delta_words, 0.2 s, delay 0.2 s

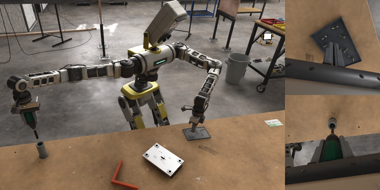R -512 682 756, 0 100 -1, -95 0 -30, 35. L 326 887 931, -5 100 -6, 54 8 84, 2. Base. Camera 925, 1 57 82, 100 -2 0

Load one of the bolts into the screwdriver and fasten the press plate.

R up 1 tipaway 0 close 10 L left 40 up 14 near 14 tipnear 25 cw 18 tipright 5 close 2 B500500500
